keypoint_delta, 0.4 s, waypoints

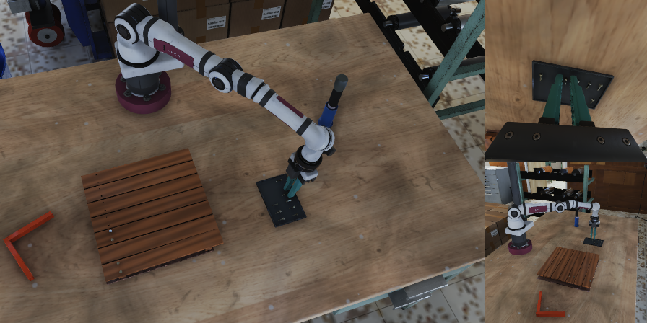R 233 1187 644, -14 99 -7, 45 0 -89, 13. Camera 1210, 7 85 52, 100 -8 0

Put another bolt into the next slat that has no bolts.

R499506500500501500500501499
